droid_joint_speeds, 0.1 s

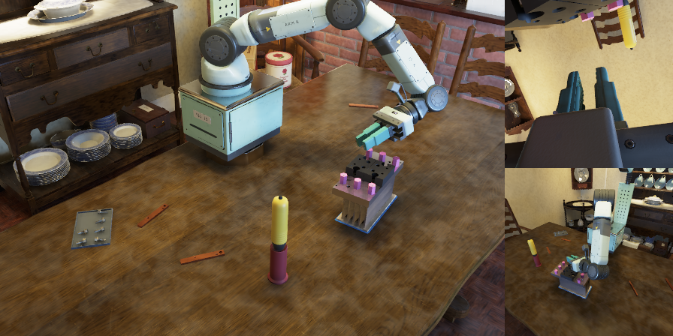R joints -23 63 2 77 -49 100 -23, 471 -1 221, -27 -92 -30, 94 -31 11, 17. Camera 1024 -1010 877, -57 61 -55, 73 68 0

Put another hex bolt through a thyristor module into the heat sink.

[0.37, -0.27, -0.10, 0.14, 0.23, -0.23, 0.24, 0.77]
